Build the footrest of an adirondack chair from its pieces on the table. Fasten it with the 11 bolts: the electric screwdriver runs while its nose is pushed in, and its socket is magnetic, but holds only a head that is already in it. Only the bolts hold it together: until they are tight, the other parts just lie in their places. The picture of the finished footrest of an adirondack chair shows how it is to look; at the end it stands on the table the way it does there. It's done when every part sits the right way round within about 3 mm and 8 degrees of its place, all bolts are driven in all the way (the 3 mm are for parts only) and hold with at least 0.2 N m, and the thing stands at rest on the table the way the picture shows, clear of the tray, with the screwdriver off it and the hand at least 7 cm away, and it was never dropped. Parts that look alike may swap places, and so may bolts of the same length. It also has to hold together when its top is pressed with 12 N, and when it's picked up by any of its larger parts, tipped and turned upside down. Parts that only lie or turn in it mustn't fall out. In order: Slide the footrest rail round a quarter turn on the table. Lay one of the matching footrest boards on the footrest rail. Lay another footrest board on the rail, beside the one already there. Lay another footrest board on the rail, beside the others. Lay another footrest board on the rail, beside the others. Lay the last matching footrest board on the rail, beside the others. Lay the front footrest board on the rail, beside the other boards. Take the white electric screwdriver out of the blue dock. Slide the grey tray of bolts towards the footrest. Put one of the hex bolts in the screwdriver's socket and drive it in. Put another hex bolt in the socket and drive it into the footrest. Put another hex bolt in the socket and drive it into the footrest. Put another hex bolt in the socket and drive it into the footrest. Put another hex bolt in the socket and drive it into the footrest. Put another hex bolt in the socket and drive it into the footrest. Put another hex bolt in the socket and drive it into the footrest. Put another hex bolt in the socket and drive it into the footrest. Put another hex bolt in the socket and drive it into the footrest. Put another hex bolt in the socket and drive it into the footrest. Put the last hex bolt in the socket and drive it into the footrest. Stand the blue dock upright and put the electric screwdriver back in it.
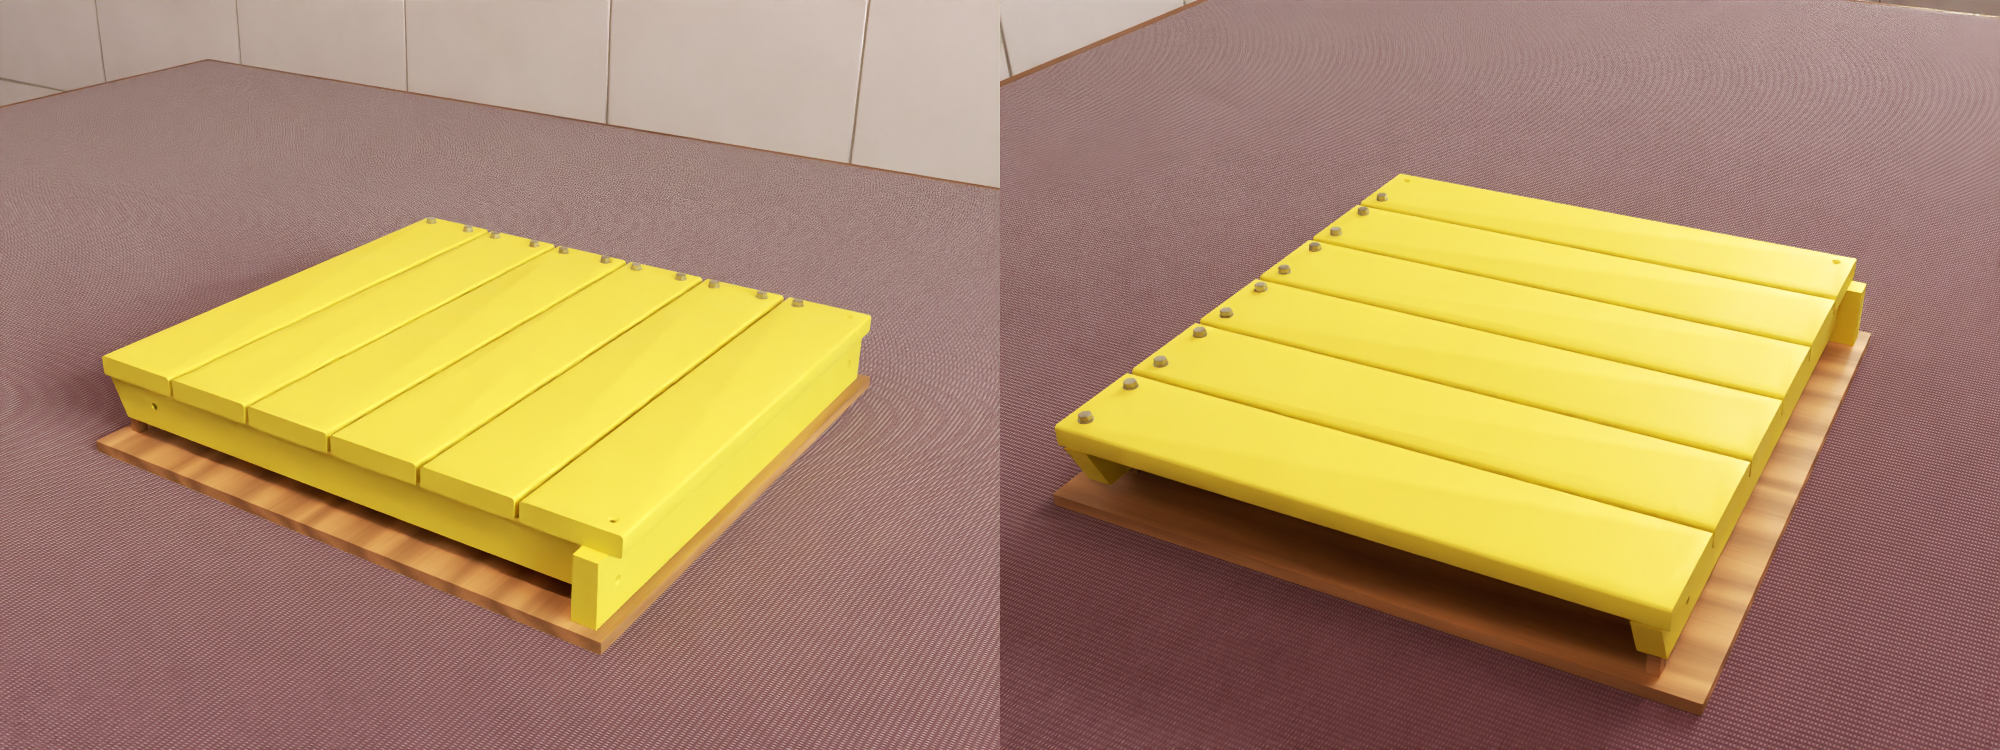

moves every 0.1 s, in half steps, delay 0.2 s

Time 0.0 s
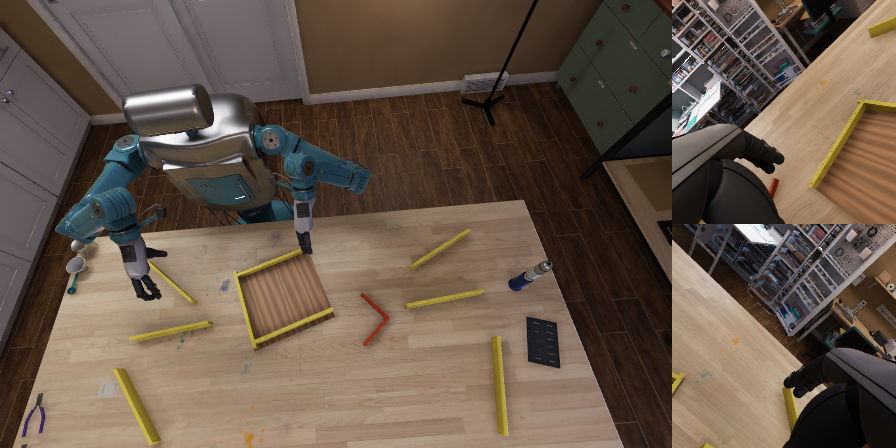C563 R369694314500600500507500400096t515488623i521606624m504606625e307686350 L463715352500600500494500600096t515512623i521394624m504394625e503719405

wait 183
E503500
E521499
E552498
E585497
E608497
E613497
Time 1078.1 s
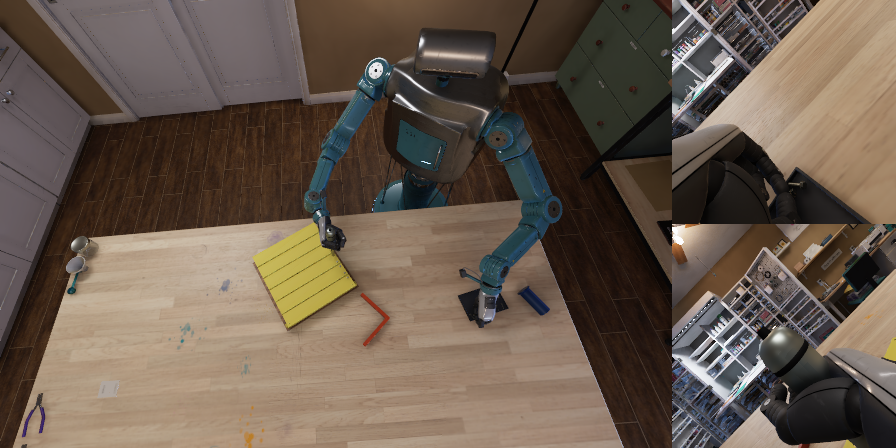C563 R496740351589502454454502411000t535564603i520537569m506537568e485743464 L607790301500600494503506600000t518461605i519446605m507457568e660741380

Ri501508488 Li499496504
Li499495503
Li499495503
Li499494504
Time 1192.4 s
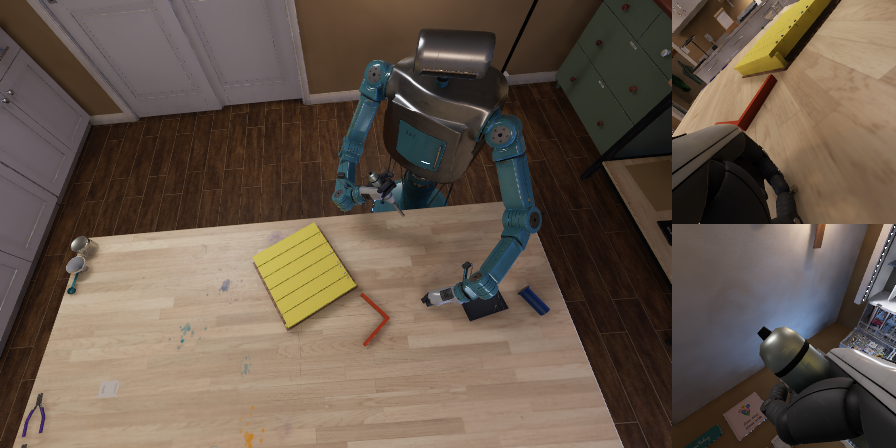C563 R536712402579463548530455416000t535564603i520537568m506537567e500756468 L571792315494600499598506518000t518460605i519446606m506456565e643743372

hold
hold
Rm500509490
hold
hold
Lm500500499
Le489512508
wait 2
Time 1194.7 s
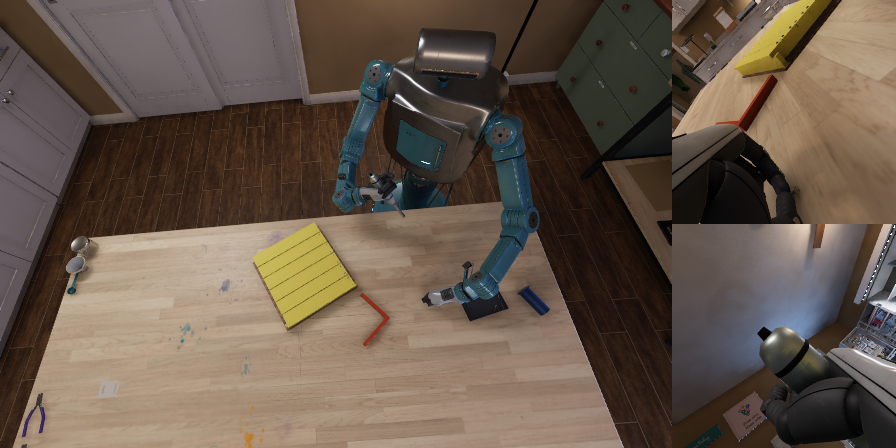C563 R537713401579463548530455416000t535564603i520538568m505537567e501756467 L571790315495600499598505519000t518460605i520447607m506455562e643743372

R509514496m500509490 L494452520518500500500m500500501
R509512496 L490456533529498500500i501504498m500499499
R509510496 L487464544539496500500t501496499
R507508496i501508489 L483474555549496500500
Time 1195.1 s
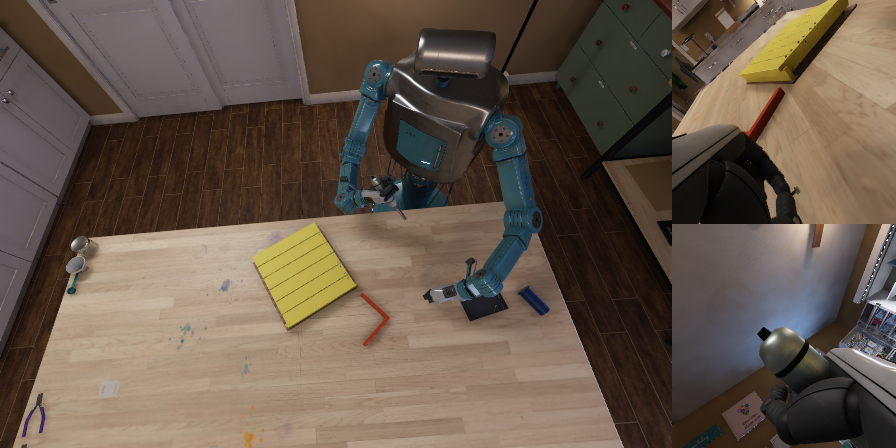C563 R539716400579463548530455416000t535564603i520538568m505537567e503757467 L570780318495600508598504519000t518459605i519447607m506456564e642740370

R506506499m501509490 L482482563557494498500t500496498
R506506499 L481486567561494499500
R504506499 L482488569563494499500
R504506497 L482488571563494499500
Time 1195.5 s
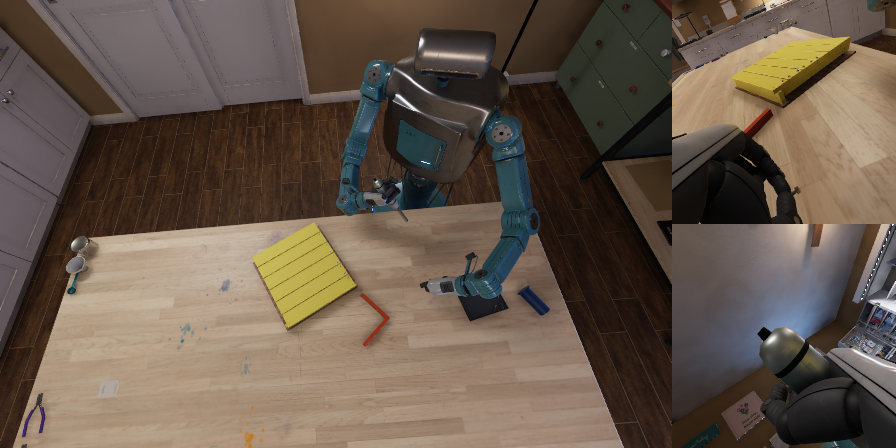C563 R540718399579463548530455416000t535564603i520538568m505537567e504757466 L567775331494590542597495523000t518459606i519447607m506455563e638740368

R504506497 L484490571561494499500
R505506497 L484492571561494499500
R507506496 L482494571563494499500
R506504499 L481494574563496499500
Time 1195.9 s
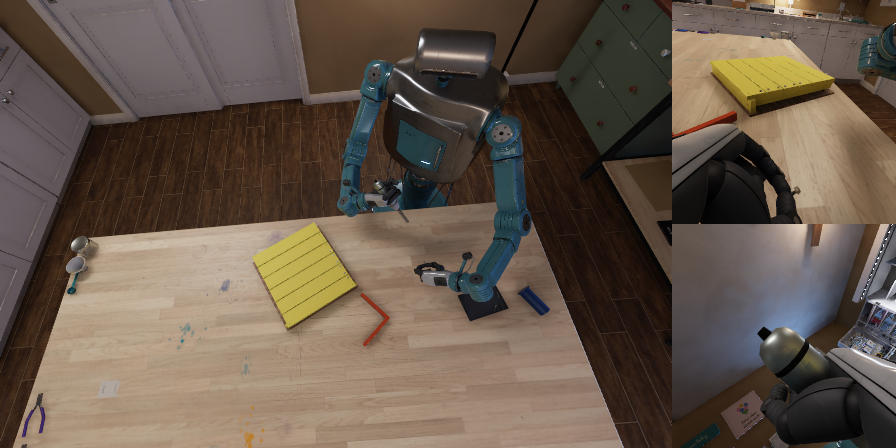C563 R541719399579463548530455416000t535564603i520538568m506537567e505757466 L563771348492563577596485523000t518459606i519447607m506455563e634744371

R504504499 L483492573563496499500
R504506499 L484492571561494499500
R506506499 L484494571559494500500
R506506499 L487494564551494500500
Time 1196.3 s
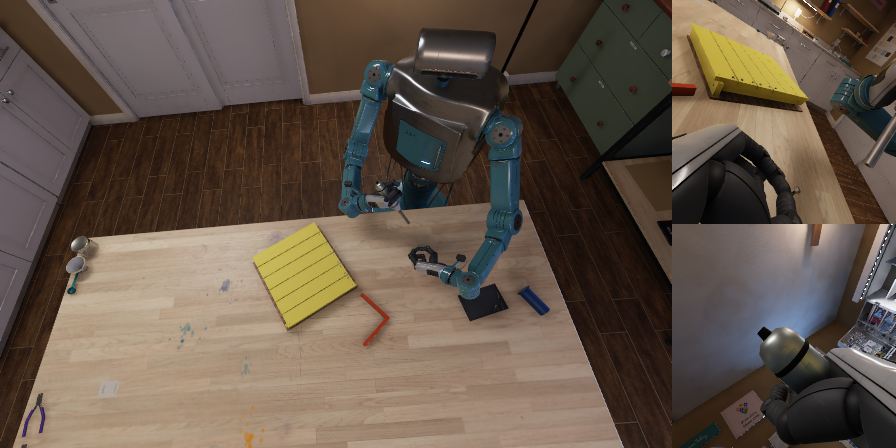C563 R542721398579463548530455416000t535564603i520538568m506537567e505757465 L559768366488517598595474516000t518459606i519447607m506455563e632752378

R505504497 L489494553543496499500
R505504497 L492496539533496499500t501497498
Rm500509490 L494498528522498499500
R502502500 L497500515
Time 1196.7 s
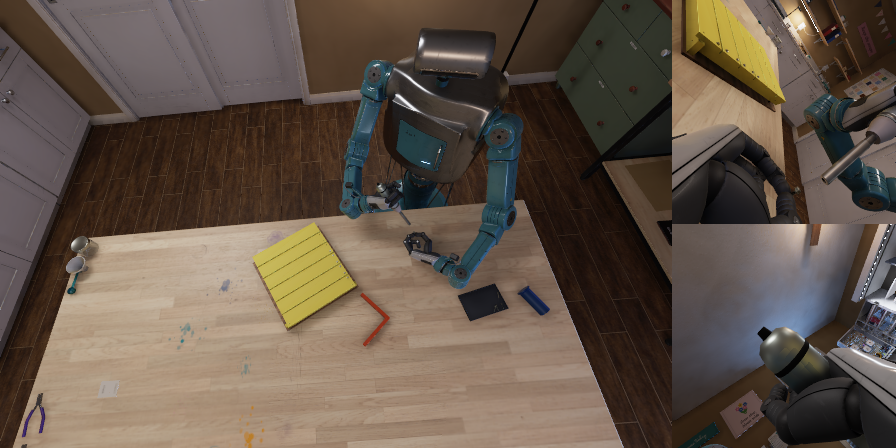C563 R543722398579463548530455416000t535564603i520538568m506537567e506757465 L556765376485488598595469510000t518459606i519447607m506455563e633759387

L499500506504500501500
R502500500i502508489
L500500500
hold
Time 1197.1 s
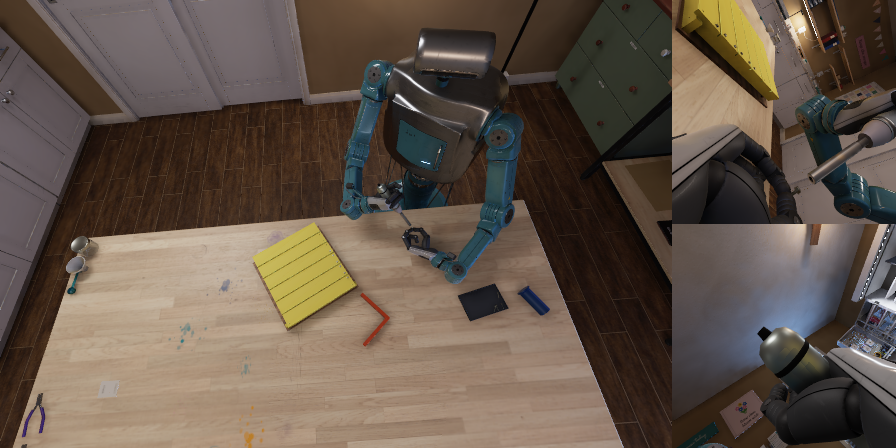C563 R544723397579463548530455416000t535564603i520538568m505537567e506757465 L556765379485480597595469509000t518459606i519447607m506455563e633760388

hold
hold
hold
hold
hold
hold
hold
Ri501508489
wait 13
Rm499509490
hold
hold
hold
Rm500509490
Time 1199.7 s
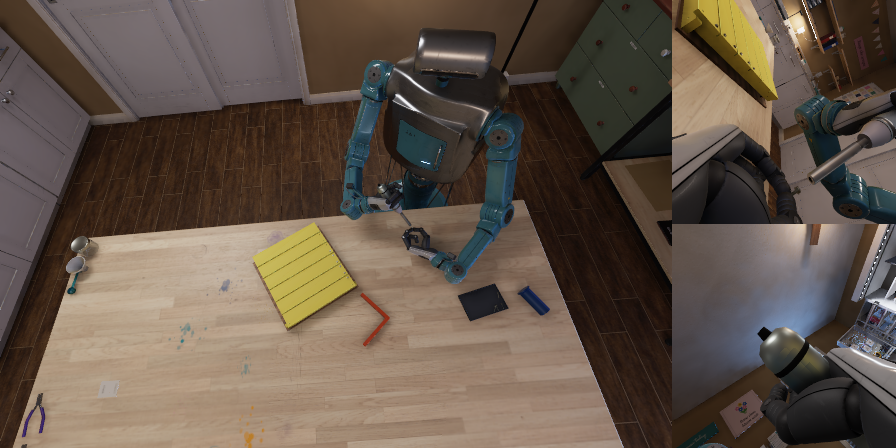C563 R544723397579463548530455416000t535564603i520538568m506537567e506757465 L556765379485480597595469509000t518459606i519447607m506455563e633760388

hold
hold
Rm501509490
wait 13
Ri501508489
hold
Rm500509490
hold
hold
Lt501496498
L496494501i500504497
L492486502500500498500
L492484502t501495497
L496490501
L498494500t501495498
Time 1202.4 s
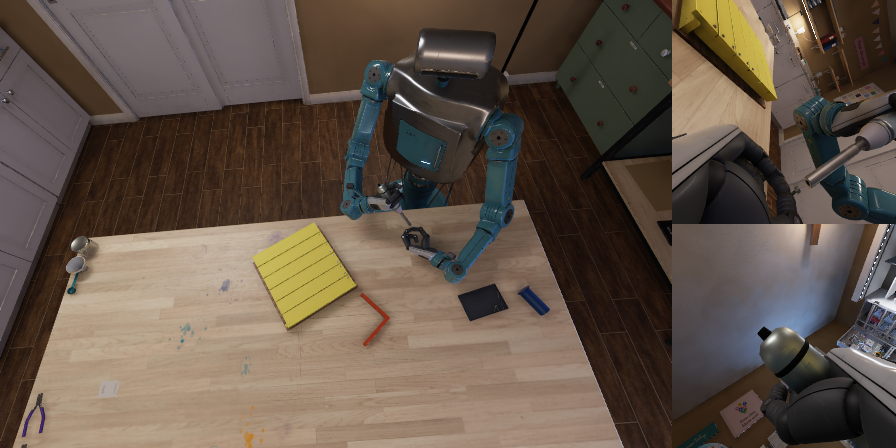C563 R544723397579463548530455416000t535564603i520538568m506537567e506757465 L555763379484481597594468509000t518459606i519447607m506455563e633760388

L496496503
hold
L499502504
L499502504
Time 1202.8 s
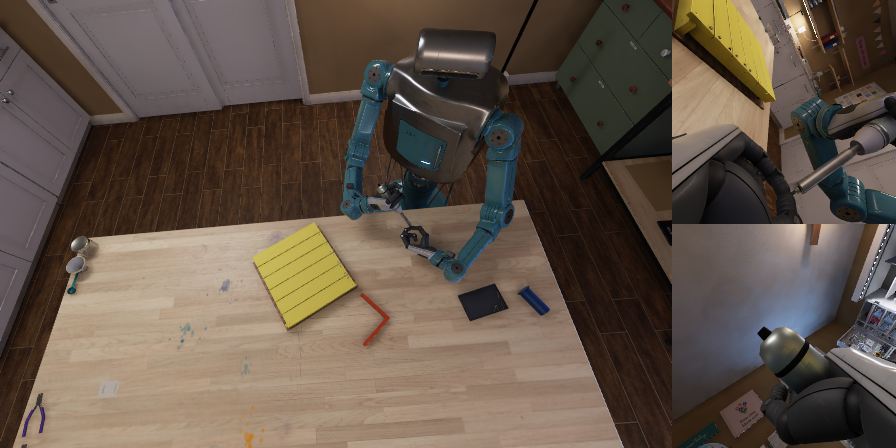C563 R544723397579463548530455416000t535564603i520538568m506537567e506757465 L554762380484481597594468509000t518459606i519447607m506455563e633760388

Rm499509490 L497502505
hold
L500498502
L502496500492504491500
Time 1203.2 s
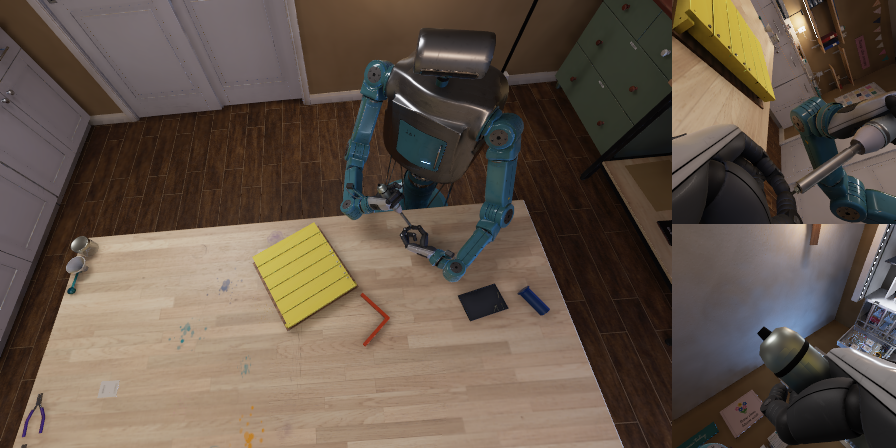C563 R544722397579463548530455416000t535564603i520538568m505537567e506757465 L553762380484481597594468509000t518459606i519446607m506455563e633760388

Rm500509490 L504496497480508482500
L503496495472510475500
L503494495470510474500
L503494495468512472500
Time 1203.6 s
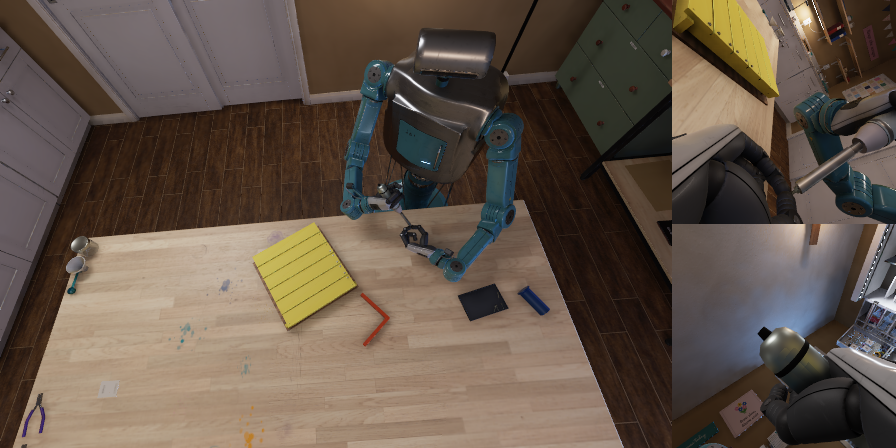C563 R544722397579463548530455416000t535564603i520537568m505537567e506757465 L554762380487491599592461509000t518459606i519446607m506455563e634757384

Rm501509490 L501494496468512472500
L502494498472498481500
L502494500475480497500e547492502
L504496501477470509500i501505497
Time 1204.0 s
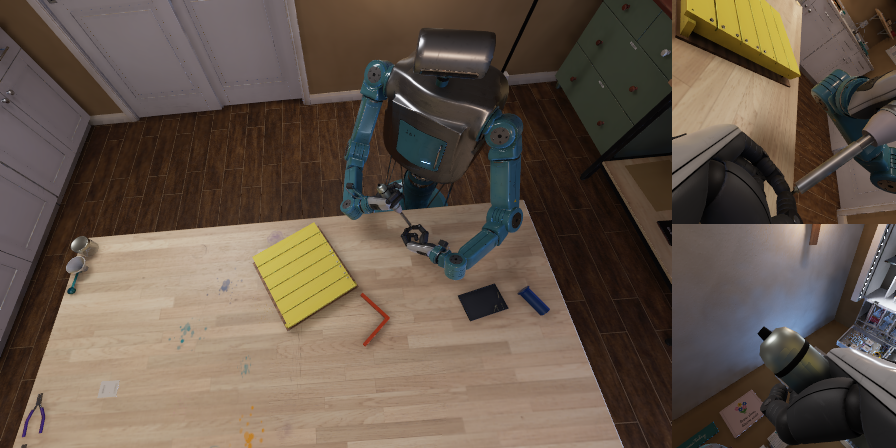C563 R544722397579463548530455416000t535564603i520538568m505537567e506757465 L555762379495515599583446513000t518459606i519446607m506455563e636751378

L502498502478468513500
L500498502478468513500
L500498502478468513500
L502498502478468513500
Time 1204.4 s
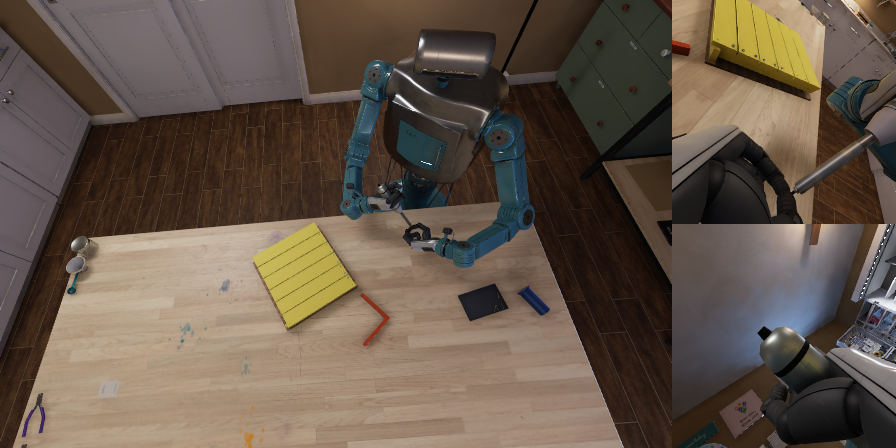C563 R544722397579463548530455416000t535564603i520538568m506537567e506757465 L554762379473530592580454538000t519459606i519446607m506455563e649752383

L502500502478470511500
L500500502478470511500
Ri501508490m500509490 L501500504478468513500
L503498504480468512500
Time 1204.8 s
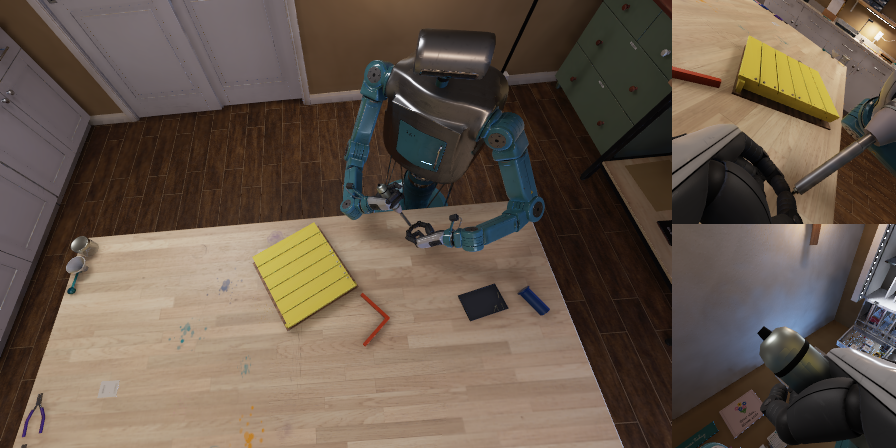C563 R544723397579463548530455416000t535564603i520538568m506537567e506757465 L554762378449542575571471565000t519459606i519447607m506455563e658753392

L503498504480468512500
L501500504478468511500
L501500504478468511500
L501498504478468513500
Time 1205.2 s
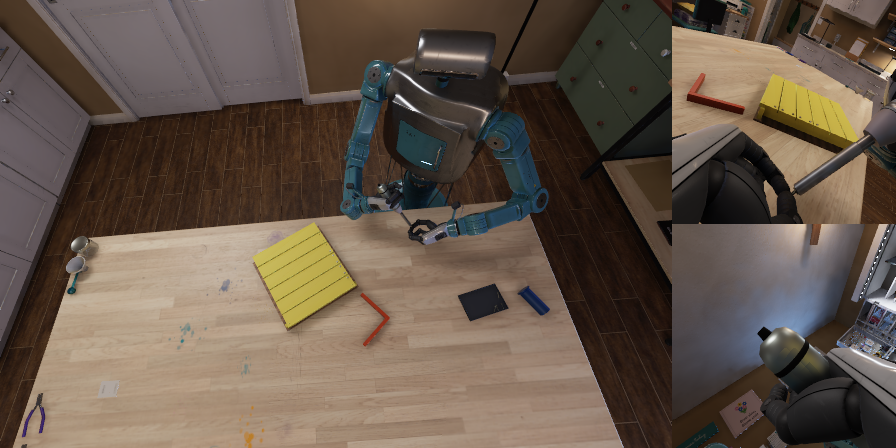C563 R544723397579463548530455416000t535564603i520538568m506537567e506757465 L553762378432546557557486581000t519459606i519447607m506455563e664756405

L501500504478468513500
L501500504478468511500
L501500504478468511500
L500500502483478508500
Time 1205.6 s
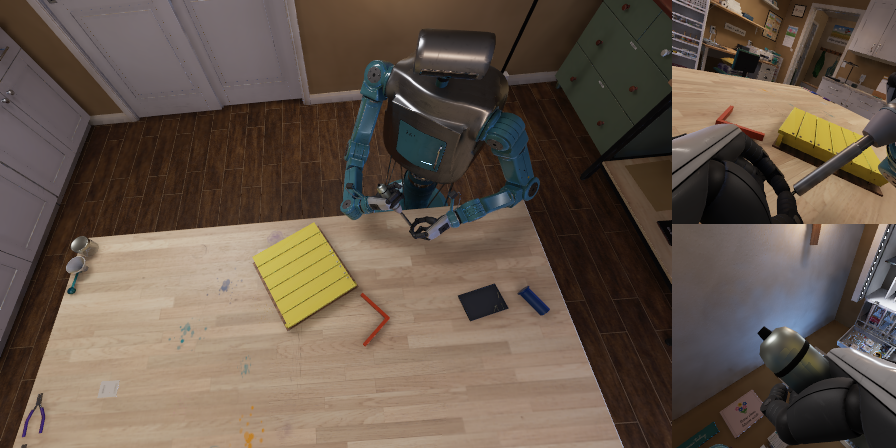C563 R544722397579463548530455416000t535564603i520538568m506537567e506757465 L553762378417547531537504593000t519459606i519447607m506455563e661762425

hold
Lt500496497
hold
hold
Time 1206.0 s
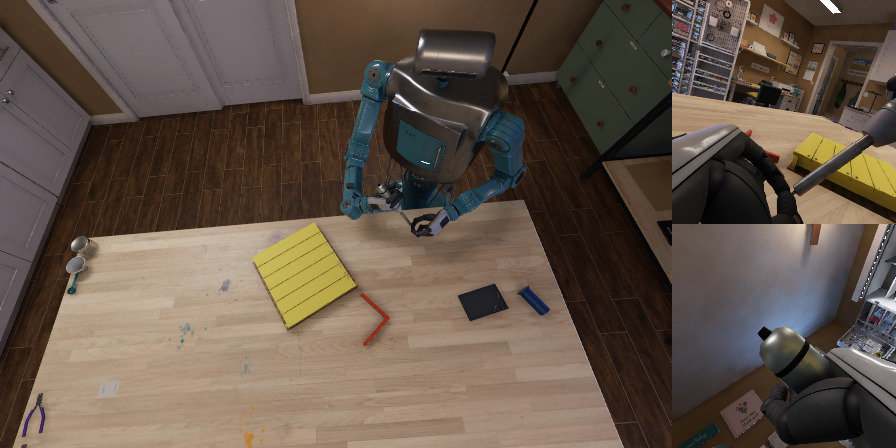C563 R544722397579463548530455416000t535564603i520538568m506537567e506757465 L553762377412546516525515596000t519459606i519447607m506455563e658764435

Rm499509490
hold
hold
Rm500509490 Li501504498
Lt500497498
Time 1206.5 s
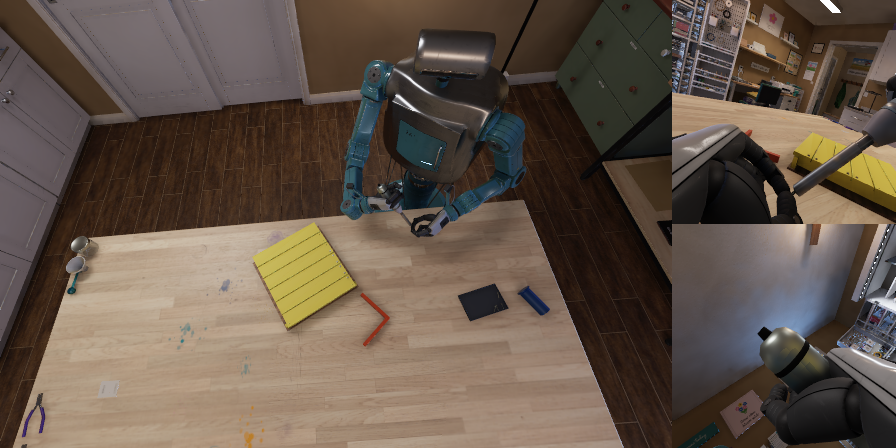C563 R544722397579463548530455416000t535564603i520538568m505537567e506757465 L553762377412545516525515596000t519459606i519447607m506455563e658764435

Li500503498
L500504500i500503499
Ri502508489 L502506500
Rm501509490 L506508499t500498499
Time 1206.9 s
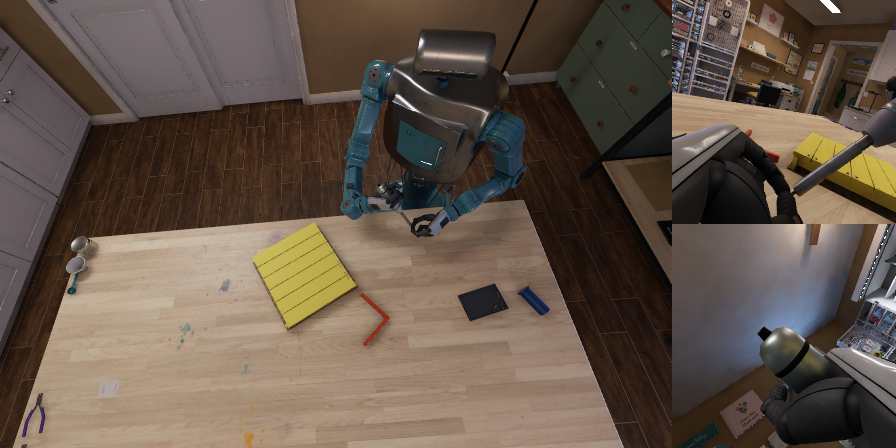C563 R544723397579463548530455416000t535564603i520538568m505537567e506757465 L553762377412545516525515596000t518459606i519447607m506455563e658764435

L508508498m500501501
hold
Li500502498
Lm500500501
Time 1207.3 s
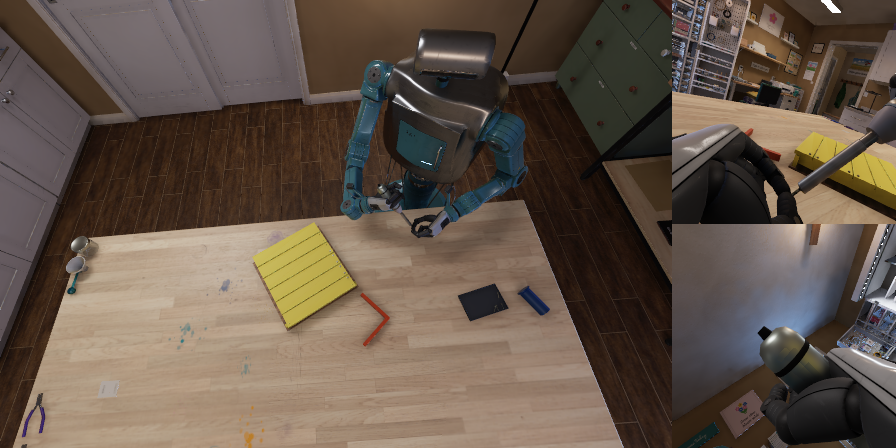C563 R544723397579463548530455416000t535564603i520538568m506537567e506757465 L554763377412545516525515596000t518460606i519447608m507456564e659763435

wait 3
Lm500500501
Ri501508489
hold
Rm499509490
